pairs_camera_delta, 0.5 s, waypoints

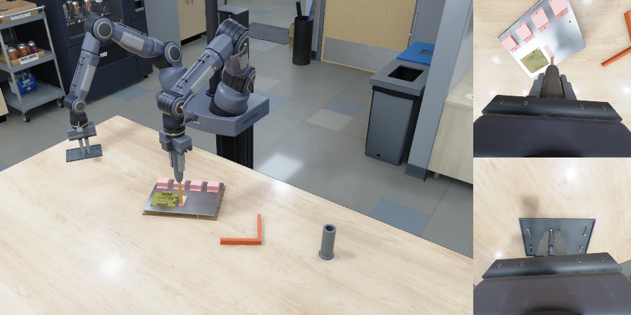R -643 -29 1876, 1 84 55, -91 23 -34, 9. L -195 26 1449, 0 84 54, 72 38 -58, 31. Base. Camera 1007, -2 -84 -54

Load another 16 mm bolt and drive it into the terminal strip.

R: position x=+1 y=+5 z=+4 rotation rx=+0.2 ry=+0.3 rz=-0.5 grip=+1 | L: position x=+0 y=-1 z=-1 rotation rx=+0.0 ry=+0.1 rz=+0.0 grip=-31 | base forward=+0 left=+0 turn_left=+0.0
